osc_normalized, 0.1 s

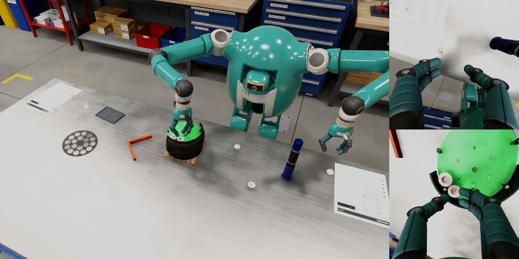R 493 -245 158, 9 -7 -99, -80 59 -11, 17, tips 0 -18 146, 12 17 147, -12 17 147. L 330 390 159, 0 0 -100, 35 -94 0, 44, tips 0 28 144, 12 -33 147, -12 -33 147. Base. Camera 1301 191 1007, -68 -31 -67, -41 91 -1

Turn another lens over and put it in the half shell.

[0.000, 0.000, 0.000, 0.000, 0.000, 0.000, 0.72, 0.000, 0.000, 0.000, 0.000, 0.000, 0.000, 0.000, 0.000, 0.000, -0.032, 0.054, -0.126, 0.000, 0.003, 0.049, 0.58, 0.000, 0.006, -0.005, 0.000, 0.000, 0.000, 0.000, 0.000, 0.000, 0.000, 0.000, 0.000]
